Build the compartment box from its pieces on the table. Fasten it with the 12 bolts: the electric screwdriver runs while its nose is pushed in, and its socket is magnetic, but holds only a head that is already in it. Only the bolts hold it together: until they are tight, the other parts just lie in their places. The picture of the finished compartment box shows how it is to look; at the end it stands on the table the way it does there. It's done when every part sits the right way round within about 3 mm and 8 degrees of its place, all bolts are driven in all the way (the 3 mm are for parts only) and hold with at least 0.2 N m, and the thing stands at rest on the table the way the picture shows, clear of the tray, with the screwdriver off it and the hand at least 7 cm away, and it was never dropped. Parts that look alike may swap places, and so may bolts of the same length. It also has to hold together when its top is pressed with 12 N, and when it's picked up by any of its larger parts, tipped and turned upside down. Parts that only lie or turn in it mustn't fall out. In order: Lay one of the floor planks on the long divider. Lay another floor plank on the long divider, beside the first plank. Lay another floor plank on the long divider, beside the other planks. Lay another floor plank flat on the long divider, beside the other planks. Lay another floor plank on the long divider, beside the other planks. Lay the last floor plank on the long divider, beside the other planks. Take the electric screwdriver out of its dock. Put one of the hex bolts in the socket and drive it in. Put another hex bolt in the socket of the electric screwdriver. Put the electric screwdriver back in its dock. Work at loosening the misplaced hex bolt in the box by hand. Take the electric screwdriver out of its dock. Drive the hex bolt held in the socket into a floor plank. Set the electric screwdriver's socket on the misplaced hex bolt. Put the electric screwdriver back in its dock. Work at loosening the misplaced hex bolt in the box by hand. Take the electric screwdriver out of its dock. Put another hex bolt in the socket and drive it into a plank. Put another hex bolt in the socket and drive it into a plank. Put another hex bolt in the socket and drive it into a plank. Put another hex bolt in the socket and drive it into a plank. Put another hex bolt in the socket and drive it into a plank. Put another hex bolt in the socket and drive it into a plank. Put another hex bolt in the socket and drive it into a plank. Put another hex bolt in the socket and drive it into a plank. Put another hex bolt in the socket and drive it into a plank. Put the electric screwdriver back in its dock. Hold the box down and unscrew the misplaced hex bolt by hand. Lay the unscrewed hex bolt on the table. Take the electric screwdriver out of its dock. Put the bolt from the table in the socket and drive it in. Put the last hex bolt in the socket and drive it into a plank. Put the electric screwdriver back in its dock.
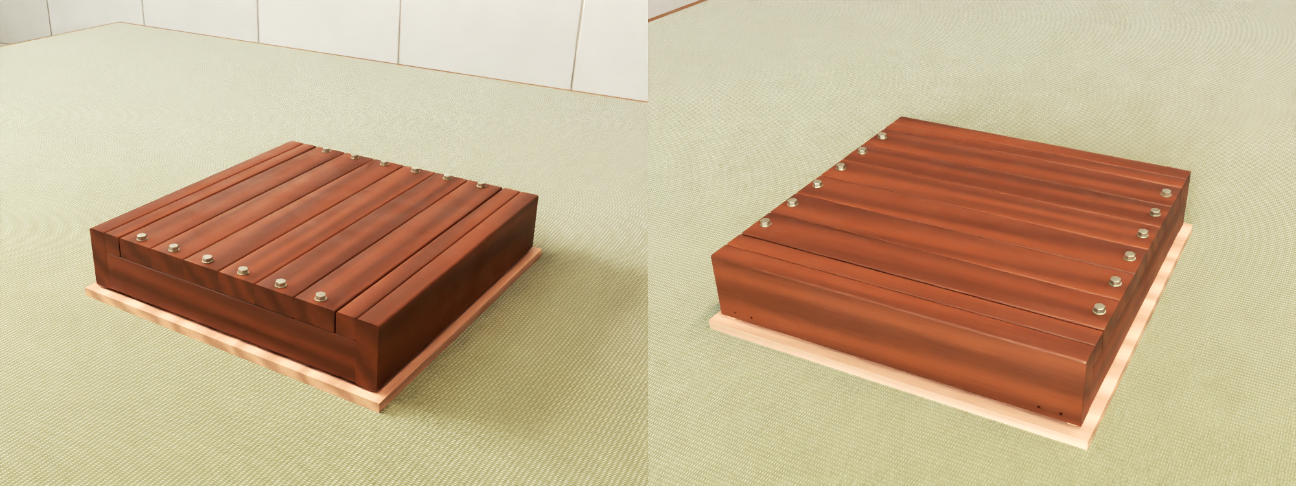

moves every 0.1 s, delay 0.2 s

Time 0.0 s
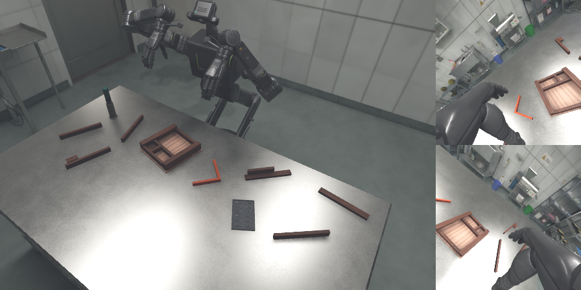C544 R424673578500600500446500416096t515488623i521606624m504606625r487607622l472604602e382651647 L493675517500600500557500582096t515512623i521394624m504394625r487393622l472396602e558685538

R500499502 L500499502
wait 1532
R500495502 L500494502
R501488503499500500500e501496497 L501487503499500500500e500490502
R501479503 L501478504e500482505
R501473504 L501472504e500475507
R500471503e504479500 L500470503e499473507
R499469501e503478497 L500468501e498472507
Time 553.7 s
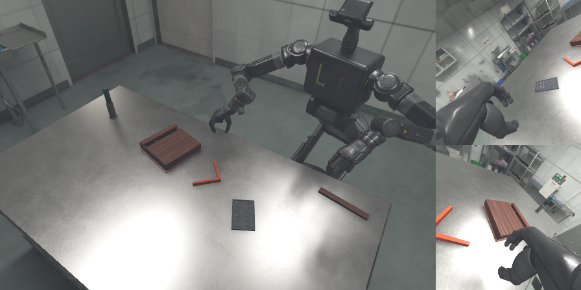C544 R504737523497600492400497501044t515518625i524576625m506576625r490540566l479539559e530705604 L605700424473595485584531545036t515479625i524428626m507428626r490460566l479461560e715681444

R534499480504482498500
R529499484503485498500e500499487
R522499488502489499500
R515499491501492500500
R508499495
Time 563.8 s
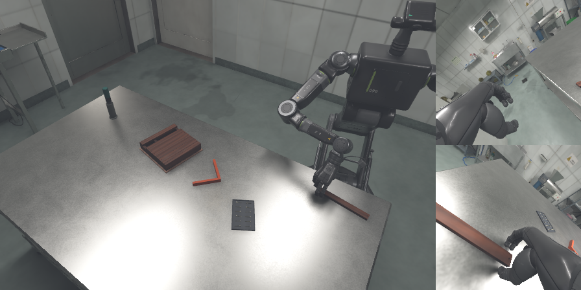C544 R617765453500600500435500424044t515518625i524576625m506576625r490540566l479539559e585717535 L731700419484595473550531581036t515479625i524428626m507428626r490460566l479461560e816681491

hold
Rt500499500
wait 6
Rt500499499
R500501501
hold
Rt500504500i500495500m500495500
Rt500504501
Rt500504501
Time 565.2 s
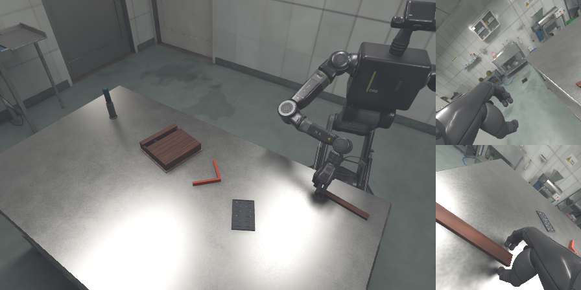C544 R617765453500600499435500424045t515517624i524576625m506576625r490540566l479539559e585717535 L731700419484595473550531581036t515479625i524428626m507428626r490460566l479461560e816681491

Rt500504500i500496500m500495500
Rt500505500i500496500m500495500
Ri500496500m500495500
Rt500505500i500496500m500495500
Rt500506500i500496500m500495500
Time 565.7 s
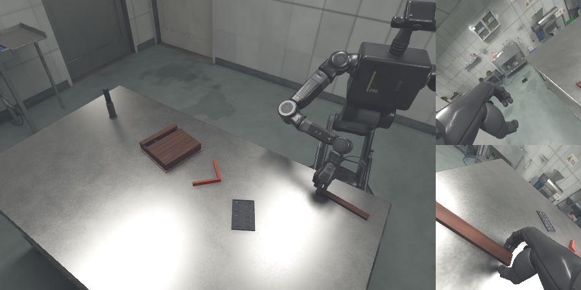C544 R617765454500600500435500424033t515521625i524569625m506567625r490540566l479539559e585717535 L731700419484595473550531581036t515479625i524428626m507428626r490460566l479461560e816681491

Rt500507500i500496500m500495500
Rt500507499i500496500m500495500
Rt500503499i500496500m500500499
Ri500495500m500501499
Rt501515497i499496499m500494498r500500499l500500499
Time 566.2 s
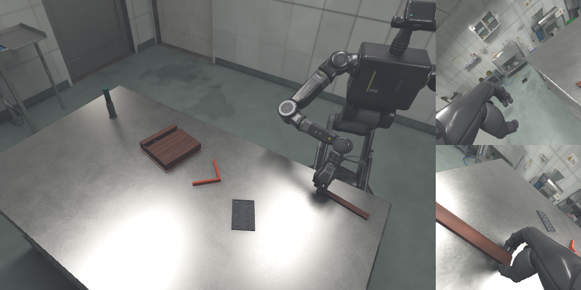C544 R617765454500600500435500424025t515523625i524563625m506562626r490540566l479539559e585717535 L731700419484595473550531581036t515479625i524428626m507428626r490460566l479461560e816681491

Rt503528493i498491497m500488496r500500497l500500497
Rt504536487i497487494m499485493l501500497
R498500500m499485493r500500497
R498495500i498486495m499484493r500500497l501501498
R498488499t503533488i498485495l500500498
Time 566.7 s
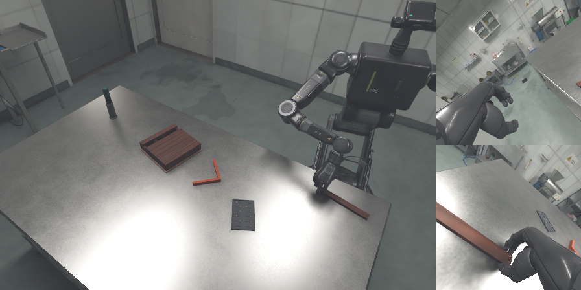C544 R617765454500600500435500424022t515525625i524562625m507561625r490540563l479539557e585717535 L731700419484595473550531581036t515479625i524428626m507428626r490460566l479461560e816681491

R498478500r500500497l500500498
R496470502499501500500l500500498
R491467506499503500500m498483492r500501497l500501498
R484469510499506500500l500501498e488486503
R474474513499510501500
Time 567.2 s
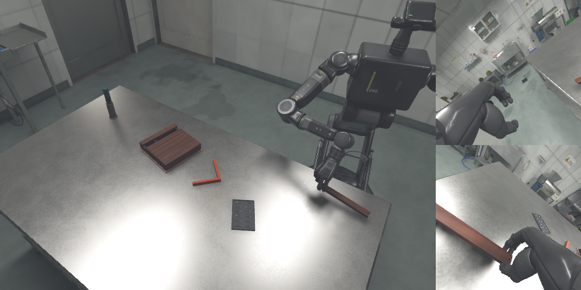C544 R616756454500600499434499425022t515525625i524562625m507562625r490540559l479540553e584714534 L731700419484595473550531581036t515479625i524428626m507428626r490460566l479461560e816681491

R465480517499513502500r499501498l500501499
R460487520499515502500i498484494
R457492522499516502500
R454494523498517502500r500502499l500501499e485490525
R454495524498517502500
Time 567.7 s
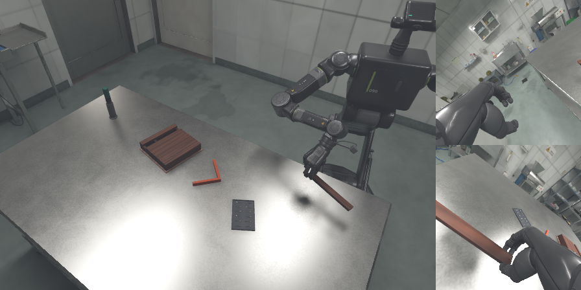C544 R600745461497600498420496440022t515525625i524562625m505561625r490542556l479541551e577709539 L731700419484595473550531581036t515479625i524428626m507428626r490460566l479461560e816681491

R454495524498517502500
R456496524499517502500
R455494523499517502500
R455494523499517502500e490487519
R454494522498518502500t502533488
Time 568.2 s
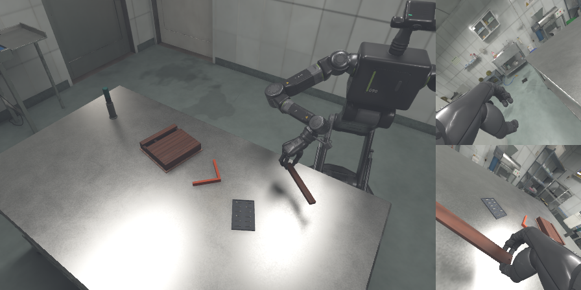C544 R576743473493600496406492467022t515525625i524562625m505561625r490543556l478542550e570704552 L731700419484595473550531581036t515479625i524428626m507428626r490460566l479461560e816681491

R455495522498517503500
R455495523499517503500
R455495524499517502500
R454495524499518502500
R453495523498517503500
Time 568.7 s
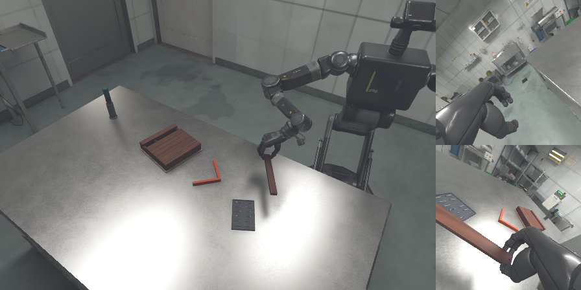C544 R555741483488599496401488494022t514525624i524562625m505562625r490543556l478542550e566699562 L731700419484595473550531581036t515479625i524428626m507428626r490460566l479461560e816681491

R455495522498517503500e496490509
R455494523498517503500
R456494522499517502500
R457495522499517502500
R462496520499515502500
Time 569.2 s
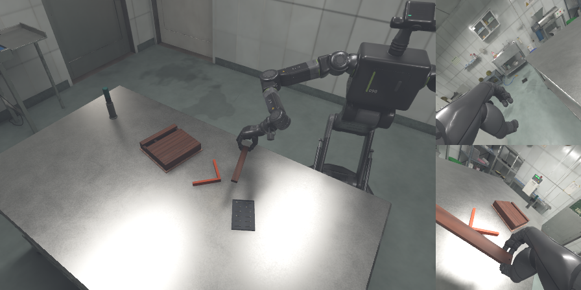C544 R531739495484599498405485526022t514525624i524562625m505562625r490543556l478542550e564694567 L731700419484595473550531581036t515479625i524428626m507428626r490460566l479461560e816681491

R469496516499512503500
R478496511499509502500
R486497507499506501500
R493497504
hold
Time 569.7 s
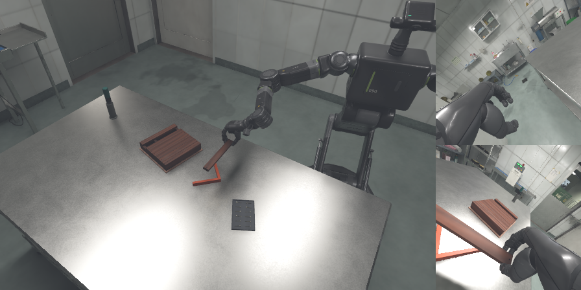C544 R512737505481598501415483549022t514525624i524562625m505562625r490543556l478542550e564693567 L731700419484595473550531581036t515479625i524428626m507428626r490460566l479461560e816681491

R500499500500500501500
R501499500
Rm501482491
B501497498
Rt503532489 B505488490
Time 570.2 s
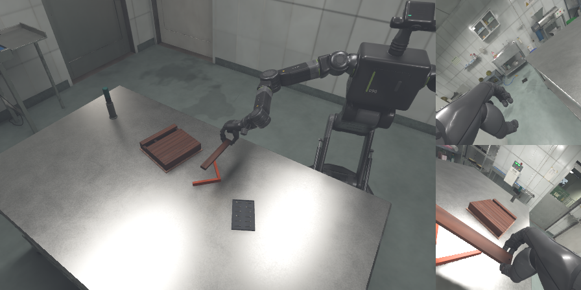C544 R511737505480598501415482550022t514525624i524562625m505562625r490543556l478542550e564693566 L731700419484595473550531581036t515479625i524428626m507428626r490460566l479461560e816681491

Rt503533488m497483492 B510475480
Rt504533488 B515462471
Rt505533488 B519452464
Rm497482491 B521445458
Rt506533488 B522443455
